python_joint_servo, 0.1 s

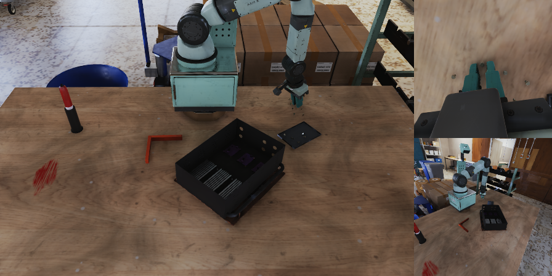R joints -79 57 8 121 -25 -13 -15, -13 409 16, -18 27 -95, 84 54 0, 14. Camera 1176 1 897, -74 1 -67, 1 100 0
arm.servo_j([-1.385, 0.997, 0.132, 2.105, -0.441, -0.235, -0.255])
arm.gripper.move(0.014)

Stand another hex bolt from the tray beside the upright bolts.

pass
